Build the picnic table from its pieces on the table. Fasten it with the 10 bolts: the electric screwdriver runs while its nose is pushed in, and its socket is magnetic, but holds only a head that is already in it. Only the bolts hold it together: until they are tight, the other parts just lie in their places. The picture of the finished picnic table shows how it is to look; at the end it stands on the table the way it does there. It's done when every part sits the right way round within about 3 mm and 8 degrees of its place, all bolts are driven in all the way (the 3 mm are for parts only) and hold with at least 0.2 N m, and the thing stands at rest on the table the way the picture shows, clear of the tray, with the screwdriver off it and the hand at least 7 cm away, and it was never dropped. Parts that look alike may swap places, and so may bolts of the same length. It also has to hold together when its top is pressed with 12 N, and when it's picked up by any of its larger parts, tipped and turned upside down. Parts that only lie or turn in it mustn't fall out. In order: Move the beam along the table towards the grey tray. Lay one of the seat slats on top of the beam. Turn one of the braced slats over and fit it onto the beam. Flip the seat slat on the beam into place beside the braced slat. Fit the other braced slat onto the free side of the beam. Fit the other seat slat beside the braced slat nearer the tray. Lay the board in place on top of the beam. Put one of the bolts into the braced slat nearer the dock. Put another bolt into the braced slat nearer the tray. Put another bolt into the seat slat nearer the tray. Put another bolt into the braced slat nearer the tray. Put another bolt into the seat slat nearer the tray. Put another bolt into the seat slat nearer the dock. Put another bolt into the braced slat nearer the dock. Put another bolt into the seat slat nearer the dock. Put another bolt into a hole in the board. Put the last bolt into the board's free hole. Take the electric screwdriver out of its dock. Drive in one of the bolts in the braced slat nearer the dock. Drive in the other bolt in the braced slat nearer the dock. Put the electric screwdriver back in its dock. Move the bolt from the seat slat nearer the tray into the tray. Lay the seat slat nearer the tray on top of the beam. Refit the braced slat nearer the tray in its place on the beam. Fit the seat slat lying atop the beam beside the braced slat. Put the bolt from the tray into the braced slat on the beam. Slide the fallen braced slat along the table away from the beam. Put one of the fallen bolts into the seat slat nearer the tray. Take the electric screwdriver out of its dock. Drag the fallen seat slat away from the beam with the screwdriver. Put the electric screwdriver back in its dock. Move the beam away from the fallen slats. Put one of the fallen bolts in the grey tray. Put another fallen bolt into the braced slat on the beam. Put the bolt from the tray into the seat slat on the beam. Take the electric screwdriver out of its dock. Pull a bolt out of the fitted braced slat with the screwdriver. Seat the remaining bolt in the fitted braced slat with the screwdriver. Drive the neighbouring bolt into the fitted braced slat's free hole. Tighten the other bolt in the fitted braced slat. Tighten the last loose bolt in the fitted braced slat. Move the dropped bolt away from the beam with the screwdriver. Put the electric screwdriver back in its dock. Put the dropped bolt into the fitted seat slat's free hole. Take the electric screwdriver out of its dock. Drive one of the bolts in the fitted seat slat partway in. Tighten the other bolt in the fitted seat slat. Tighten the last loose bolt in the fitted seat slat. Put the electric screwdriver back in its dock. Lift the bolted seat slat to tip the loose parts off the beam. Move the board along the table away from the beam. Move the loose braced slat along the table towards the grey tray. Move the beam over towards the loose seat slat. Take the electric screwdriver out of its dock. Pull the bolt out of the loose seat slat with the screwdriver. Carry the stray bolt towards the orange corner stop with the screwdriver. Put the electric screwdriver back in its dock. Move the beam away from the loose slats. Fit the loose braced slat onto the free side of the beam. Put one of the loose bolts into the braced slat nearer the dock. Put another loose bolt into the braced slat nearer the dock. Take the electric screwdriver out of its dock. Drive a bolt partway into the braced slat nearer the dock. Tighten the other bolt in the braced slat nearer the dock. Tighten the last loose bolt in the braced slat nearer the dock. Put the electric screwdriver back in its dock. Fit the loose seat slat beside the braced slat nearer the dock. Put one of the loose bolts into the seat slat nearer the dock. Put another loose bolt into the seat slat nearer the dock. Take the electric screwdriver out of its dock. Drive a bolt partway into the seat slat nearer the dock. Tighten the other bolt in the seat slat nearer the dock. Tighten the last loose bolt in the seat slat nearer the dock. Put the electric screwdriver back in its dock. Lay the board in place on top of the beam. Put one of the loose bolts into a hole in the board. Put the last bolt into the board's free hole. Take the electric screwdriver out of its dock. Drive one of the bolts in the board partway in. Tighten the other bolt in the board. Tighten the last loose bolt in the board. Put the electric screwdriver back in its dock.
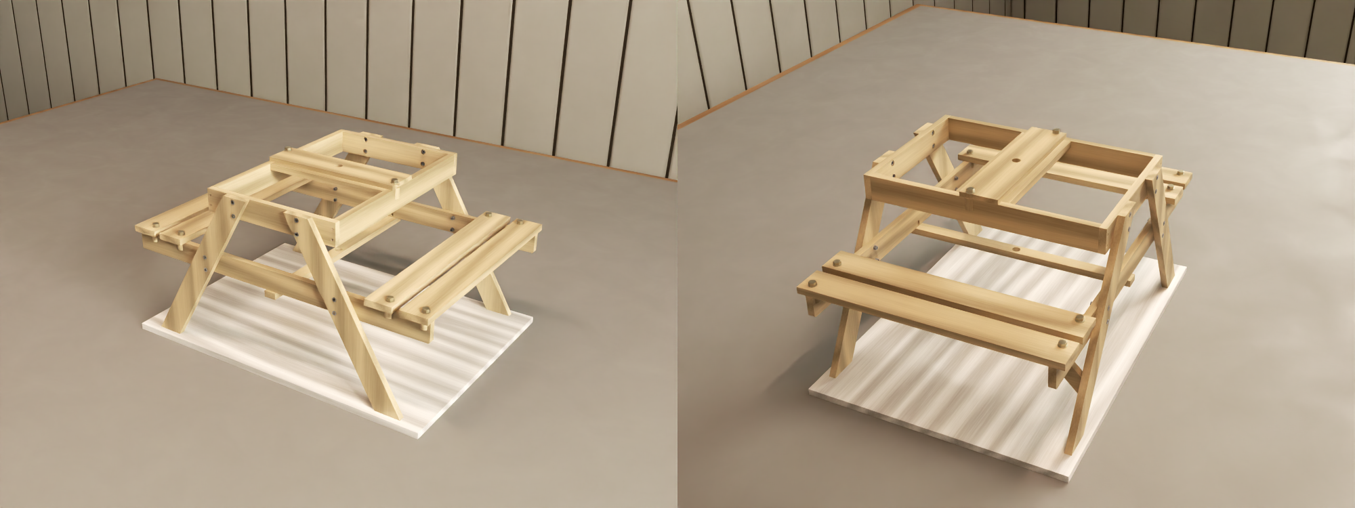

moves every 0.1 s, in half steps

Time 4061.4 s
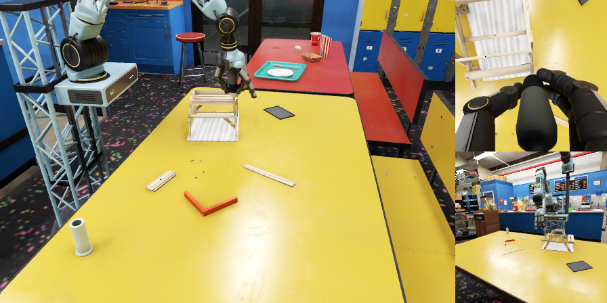C530 R503619600506598517597498477025t500478675i530517678m500526678r470595677e413474580

R490518456538502493500e495520429
R493512467528502495500e500516445
R497502485
R499490502500500500500
R502478508493500501500
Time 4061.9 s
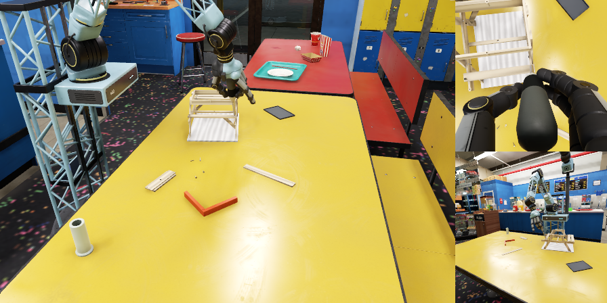C530 R501621593511592538597498476025t500478675i530517678m500526678r470595677e411476570

R502478505493500501500
R501488503
hold
hold
hold
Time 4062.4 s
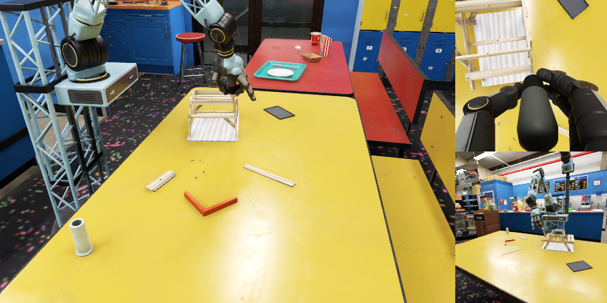C530 R501618594511593535597498476025t500478675i530517678m500526678r470595677e410474573

hold
hold
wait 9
R495494502499500502500
R487488502496500503500
R471484507492498502500
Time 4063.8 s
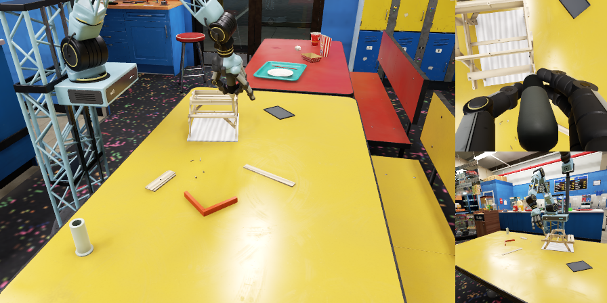C530 R500618594510594534597498476025t500478675i530517678m500526678r470595677e409473575

R454484509486498504500
R435484515483498507500
R420484518479498509500
R412486521477498508500
R412486521478498507500
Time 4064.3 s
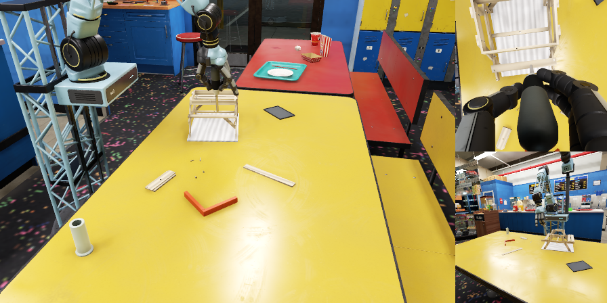C530 R482614598504598518598500478025t500478675i530517678m500526678r470595677e397465589

R413486519479498505500
R414488517483500502500
R418492517486500501500
R426498515487500502500
R445504509490500502500
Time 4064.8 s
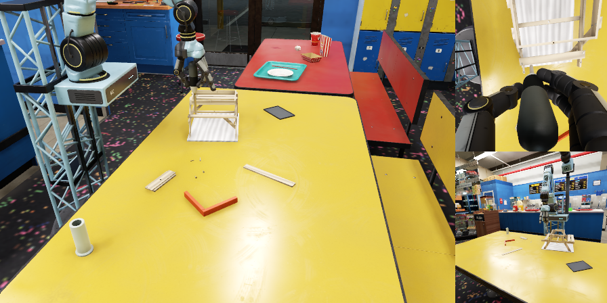C530 R460613602503600503598498478025t500478675i530517678m500526678r470595677e380459601

R460510506493500501500
R478512502
R495510502
hold
R500500500
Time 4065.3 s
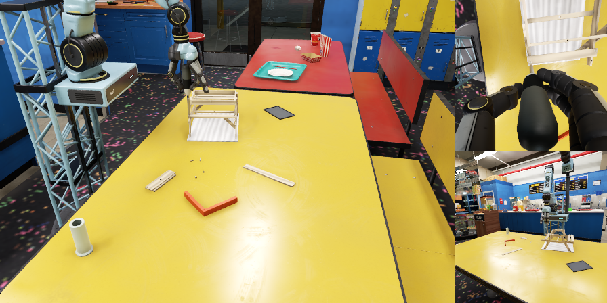C530 R455615603503600500598497478025t500478675i530517678m500526678r470595677e378458603

hold
hold
hold
hold
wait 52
R500498504
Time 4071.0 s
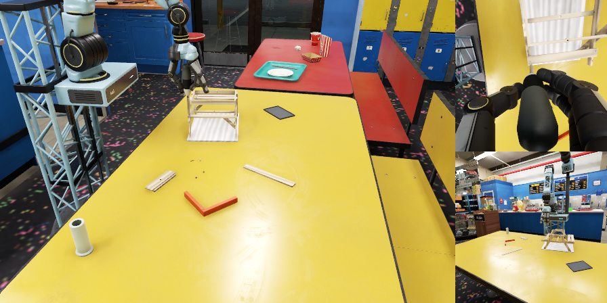C530 R455616603503600500598497479025t500478675i530517678m500526678r470595677e378458603

R500500509503500499500
R501500512
R500500509
hold
hold
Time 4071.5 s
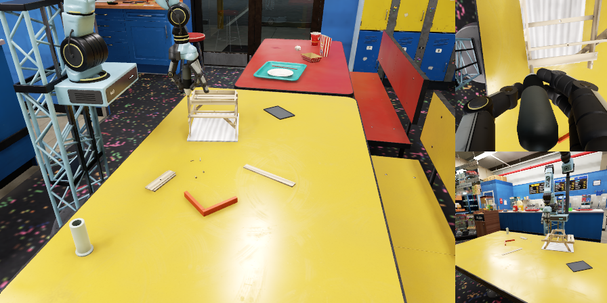C530 R455616605503600501598497479025t500478675i530517678m500526678r470595677e378458603

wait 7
R500498500
hold
hold
R502498501
hold
hold
hold
hold
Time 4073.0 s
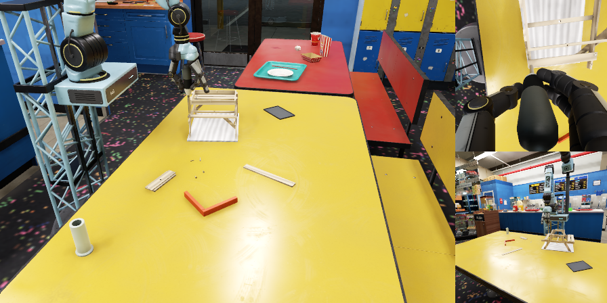C530 R455616605503600501598497479025t500478675i530517678m500526678r470595677e379458603

hold
hold
hold
hold
hold
Ri500480491
hold
hold
hold
hold
hold
hold
hold
hold
hold
hold
hold
hold
hold
hold
hold
R499498497
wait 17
R500500500
hold
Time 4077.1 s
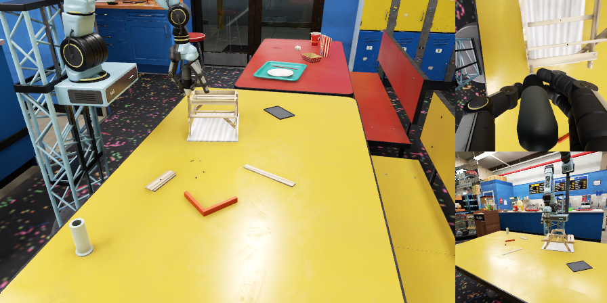C530 R455616605503600501598497479025t500478675i530517678m500526678r470595677e379458603

R499500502
R499500502
R500502500
hold
R500500500
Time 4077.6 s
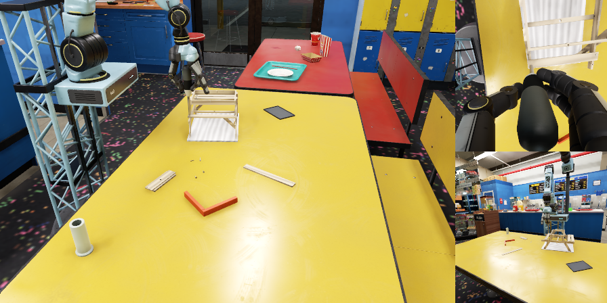C530 R455617605503600501598497479025t500478675i530517678m500526678r470595677e380459602

R497500501500512500500
R496498503500528500500
R496498503501536498500
R496496503501536498500
R496498503500536500500
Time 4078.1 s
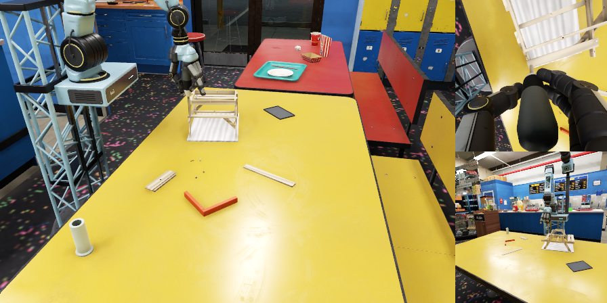C530 R454617605503600500591497459025t500478675i530517678m500526678r470595677e379458603

R497498501500536500500
R496498503500536500500
R498496504500534500500
R500498500500512500500
R501498498500482500500
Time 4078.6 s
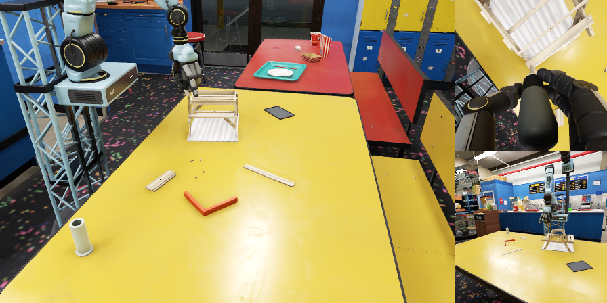C530 R454617606503600499574497433025t500478675i530517678m500526678r470595677e379458604

R502498496500466500500
R502498496500462500500
R502498496500462500500
R504498497500464500500
R503498499500464500500
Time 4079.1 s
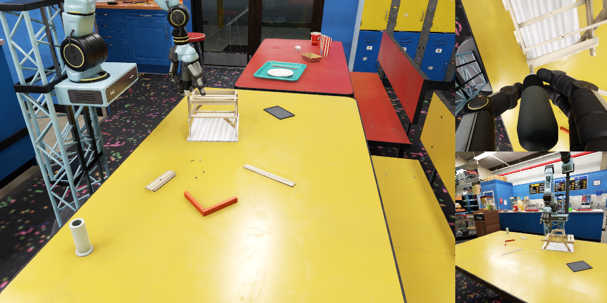C530 R454617605503600500592497462025t500478675i530517678m500526678r470595677e379458603

R503498499500464500500
R504498497500464500500
R504498497500464500500
R503498499500464500500
R503496499501464498500
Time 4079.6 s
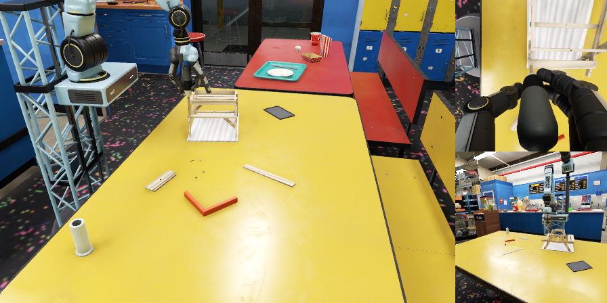C530 R455618605503600501600497492025t500478675i530517678m500526678r470595677e380459602

R503496499501464498500
R504498500500464500500
R504498500500464500500
R504498500502466501500
R500498500502488501500
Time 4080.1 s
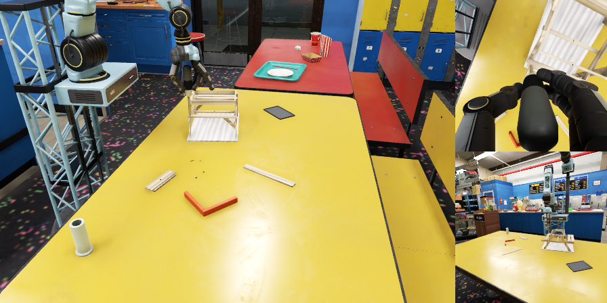C530 R456617605503600502596497526025t500478675i530517678m500526678r470595677e381459601

R498498499500518500500
R496498500500534500500
R496498500500538500500
R496500500500538500500
R496498500500536500500
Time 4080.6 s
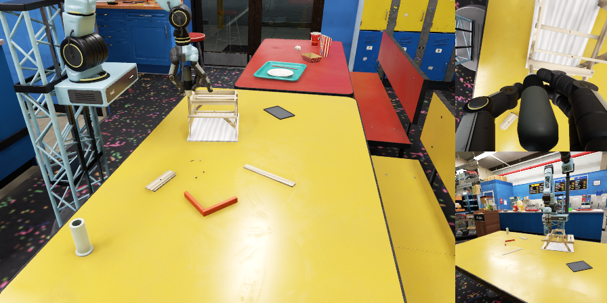C530 R456618605503600502600497506025t500478675i530517678m500526678r470595677e381459602

R496498500500536500500
R497498501500536500500
R497498501500524500500
hold
hold
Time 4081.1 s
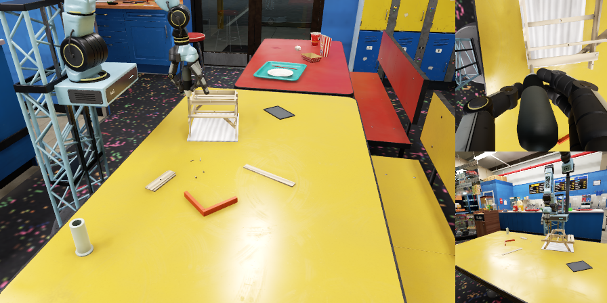C530 R455618605503600501598497478025t500478675i530517678m500526678r470595677e380459603

hold
hold
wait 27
R500496500
hold
R500496500
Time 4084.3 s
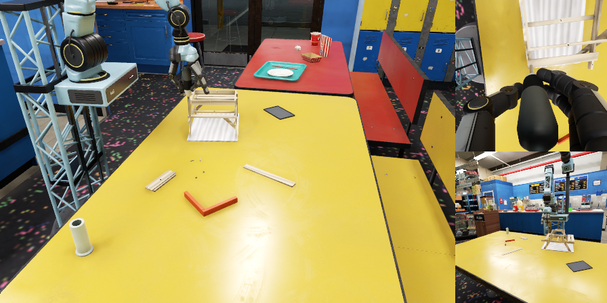C530 R455617605503600501598497479025t500478675i530517678m500526678r470595677e380459603

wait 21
Rt500522491
R499500497
hold
R500500500
hold
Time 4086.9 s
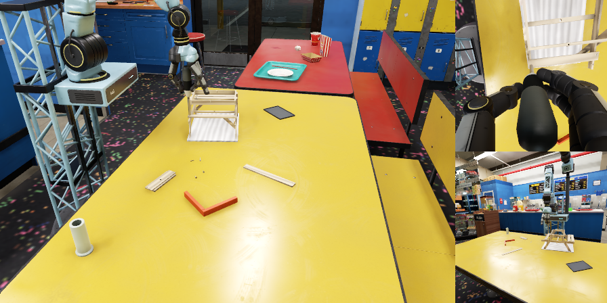C530 R455618605503600501598497479025t500478675i530517678m500526678r470595677e380459603

hold
hold
hold
hold
hold
hold
hold
hold
hold
Rt500523490
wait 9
R500500500
hold
hold
hold
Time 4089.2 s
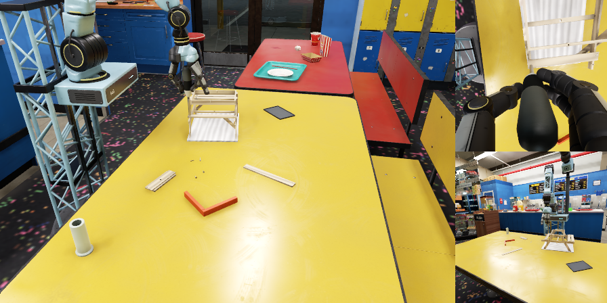C530 R455618605503600501598497479025t500478675i530517678m500526678r470595677e380459602

hold
hold
hold
hold
hold
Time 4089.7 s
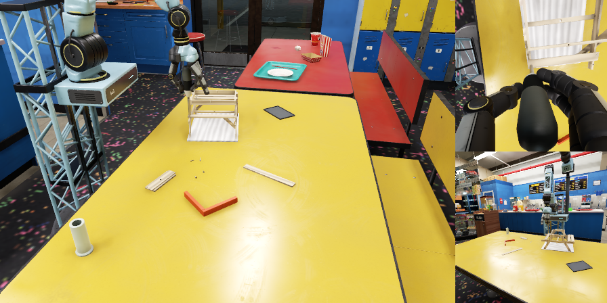C530 R455618605503600501598497479025t500478675i530517678m500526678r470595677e380459603

hold
hold
hold
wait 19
R500502500
R500506500
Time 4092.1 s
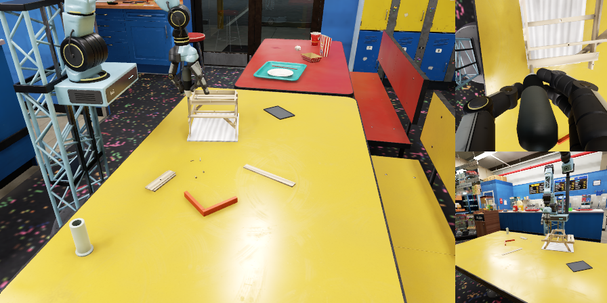C530 R455618605503600501598497479025t500478675i530517678m500526678r470595677e380459602

R500508500
R500508500
R500508500
hold
hold
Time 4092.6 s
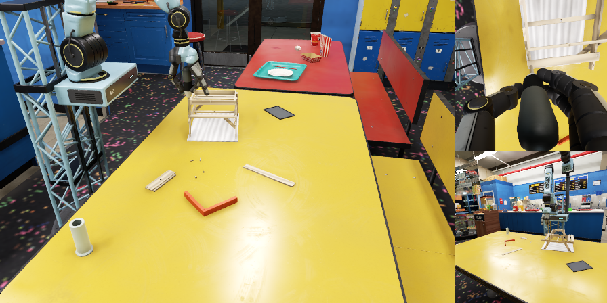C530 R455619605503600501598497479025t500478675i530517678m500526678r470595677e381459602

hold
hold
hold
hold
hold
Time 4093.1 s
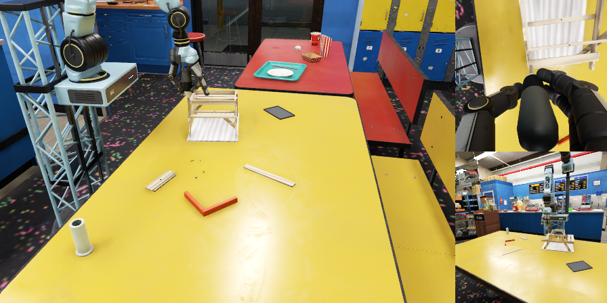C530 R455619605503600501598497479025t500478675i530517678m500526678r470595677e381459602

hold
hold
R500502500
R500498500
R500496500
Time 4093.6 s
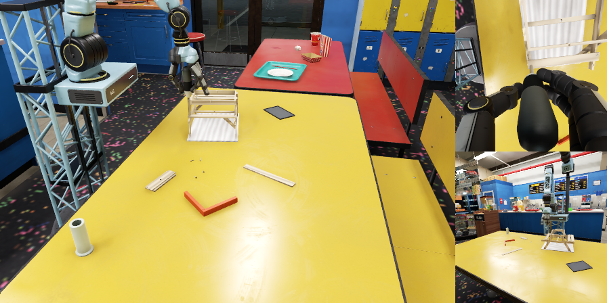C530 R455618605503600501598497479025t500478675i530517678m500526678r470595677e381459602

hold
hold
hold
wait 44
R500504500
R500506500
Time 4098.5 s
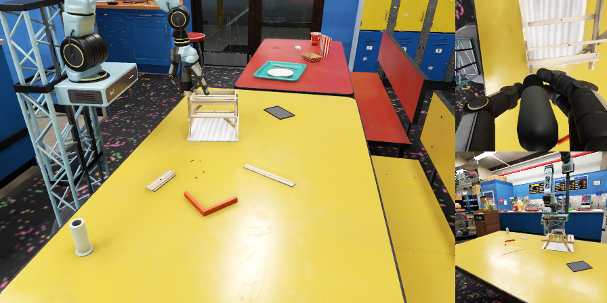C530 R455618605503600501598497479025t500478675i530517678m500526678r470595677e381459602

R500508500
R500510500
hold
hold
hold
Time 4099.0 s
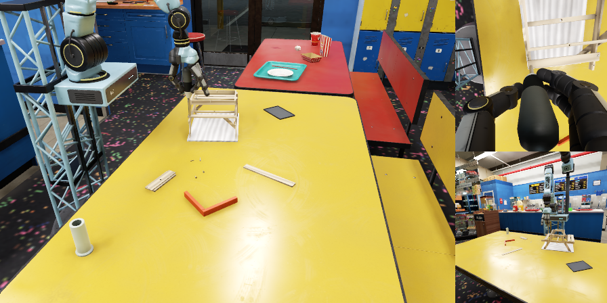C530 R455619605503600501598497479025t500478675i530517678m500526678r470595677e382459602

hold
hold
hold
hold
hold
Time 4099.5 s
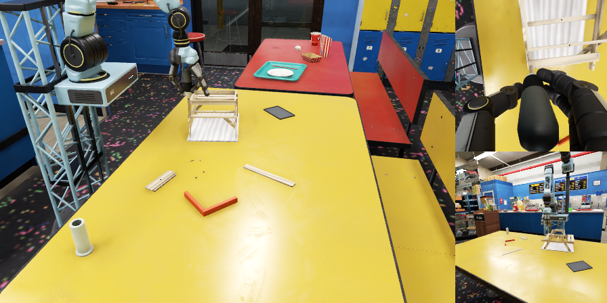C530 R455619605503600501598497479025t500478675i530517678m500526678r470595677e382459602

hold
hold
hold
hold
R498500499
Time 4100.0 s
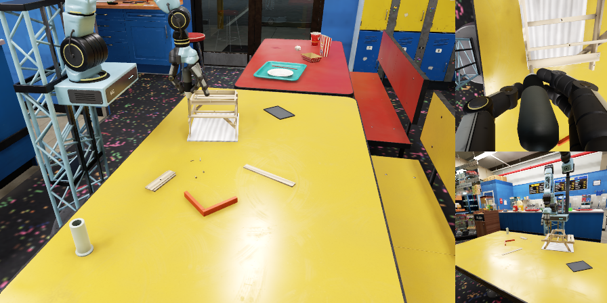C530 R455619605503600501598497479025t500478675i530517678m500526678r470595677e382459602

R498496499
hold
R500500500
hold
hold
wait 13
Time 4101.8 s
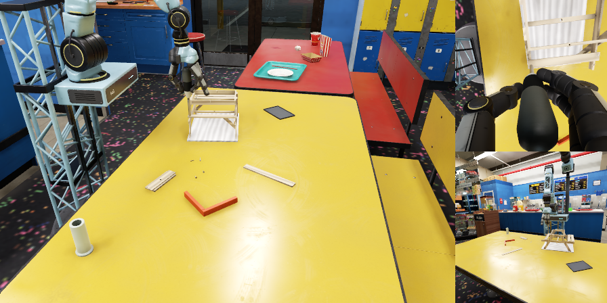C530 R455619605503600501598497479025t500478675i530517678m500526678r470595677e381459602

R500502500
R500504500
R500504500
R500504500
R500504500
hold
R500506500
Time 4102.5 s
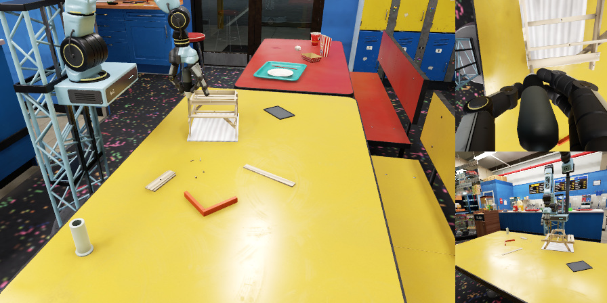C530 R455619605503600501598497479025t500478675i530517678m500526678r470595677e382459602

hold
hold
hold
hold
R498506499
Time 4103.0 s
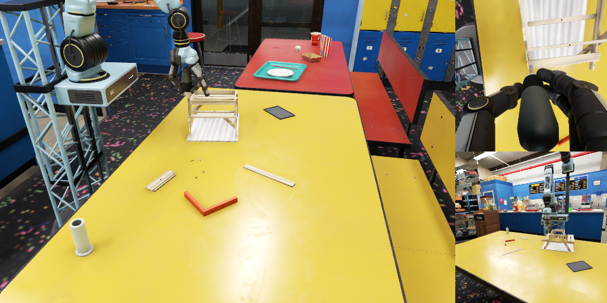C530 R455620605503600501598497479025t500478675i530517678m500526678r470595677e382459602

hold
hold
Ri500481492
R500506500
hold
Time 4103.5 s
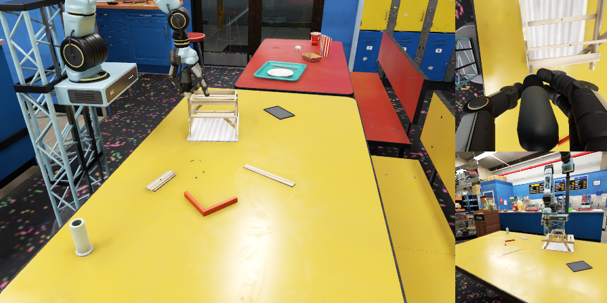C530 R455620605503600501598497479025t500478675i530517678m500526678r470595677e382459602

hold
hold
hold
hold
hold
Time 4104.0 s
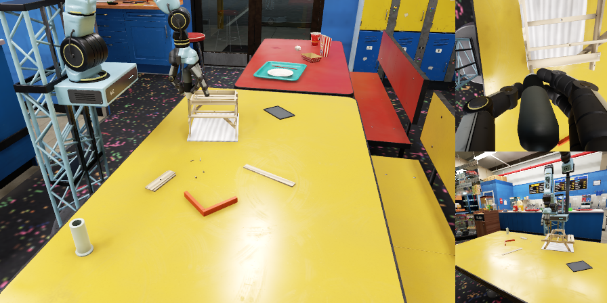C530 R455620605503600501598497479025t500478675i530517678m500526678r470595677e382459602

hold
hold
hold
hold
hold
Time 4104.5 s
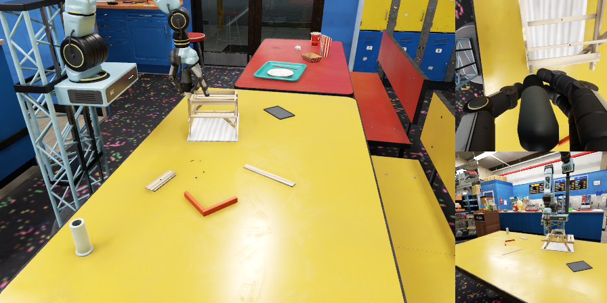C530 R455620605503600501598497479025t500478675i530517678m500526678r470595677e382459602

hold
hold
hold
hold
hold
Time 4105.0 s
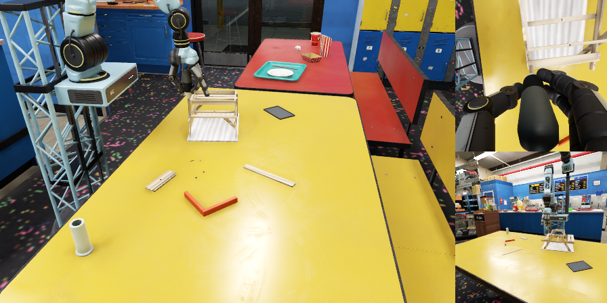C530 R455620605503600501598497479025t500478675i530517678m500526678r470595677e382459602

hold
hold
hold
hold
hold
